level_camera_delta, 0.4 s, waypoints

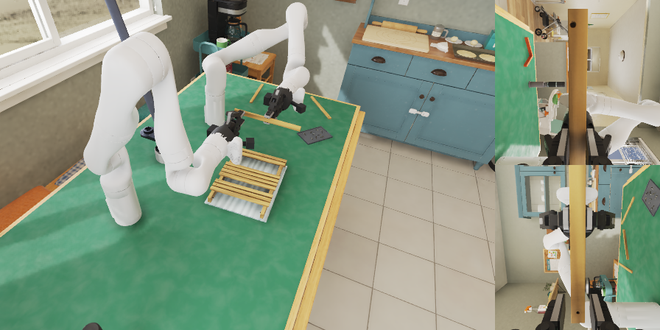R 3 560 829, 40 0 92, 0 100 0, 24. L 103 560 855, -40 1 -92, 0 -100 -1, 15. Camera 889, 4 67 74, 100 -5 0

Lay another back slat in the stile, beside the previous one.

R507501517500500500500 L500500500500500500497
